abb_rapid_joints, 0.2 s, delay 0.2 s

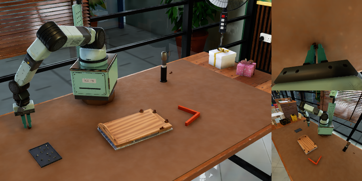R joints 97 68 -42 112 -98 -39 -136, -278 -354 19, 0 0 -100, -86 -50 0, 13. Camera 485 -1601 875, -14 88 -45, 99 15 -2
MoveAbsJ [97.1,68.2,-42.3,112.0,-97.8,-39.2,-136.1], vmax, fine, tool0;
g_MoveTo 12.5;

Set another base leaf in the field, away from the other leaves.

MoveAbsJ [97.3,68.5,-42.0,111.9,-97.4,-39.0,-136.4], vmax, fine, tool0;
